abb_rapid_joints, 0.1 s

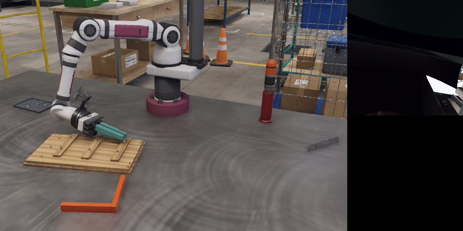R joints 33 74 87 21 110 -26, 352 12 805, 2 98 -17, -99 0 -11, 6. Camera 1176 582 1318, -82 -39 -41, -42 91 -1
MoveAbsJ [33.2,74.2,87.3,21.3,109.5,-26.0], vmax, fine, tool0;
g_MoveTo 6.0;

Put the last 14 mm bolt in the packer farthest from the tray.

MoveAbsJ [33.3,74.5,87.1,21.3,109.4,-26.0], vmax, fine, tool0;
g_MoveTo 0.2;
